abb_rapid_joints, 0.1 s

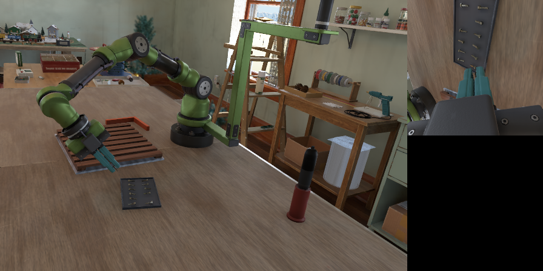R joints -13 59 24 61 -32 112 -100, 379 261 70, -61 12 -79, 80 11 -60, 6. Camera 584 1042 476, -49 -80 -36, -87 48 11
MoveAbsJ [-12.8,59.2,24.0,60.9,-32.5,112.0,-100.4], vmax, fine, tool0;
g_MoveTo 6.1;

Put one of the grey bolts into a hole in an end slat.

MoveAbsJ [-14.2,59.0,17.2,57.6,-33.6,116.7,-85.8], vmax, fine, tool0;
g_MoveTo 0.3;
